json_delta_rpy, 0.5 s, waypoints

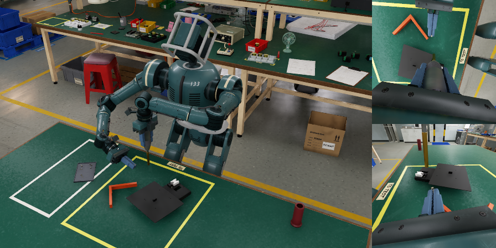R 467 -89 98, 7 94 -34, 97 1 22, 2. L 452 -8 258, 0 -1 -100, -98 17 0, 37. Base. Camera 1550 816 1202, -74 -42 -53, -49 87 -1

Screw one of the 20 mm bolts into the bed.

{"right": {"position": {"x": -17.2, "y": 63.7, "z": 2.0}, "rotation": {"roll": 20.9, "pitch": 11.5, "yaw": -1.0}, "grip": 0.00}, "left": {"position": {"x": 0.1, "y": 0.8, "z": -0.3}, "rotation": {"roll": 0.0, "pitch": -0.4, "yaw": -0.1}, "grip": 0.00}, "base": {"forward": 0.0, "left": 0.2, "turn_left": 0.0}}
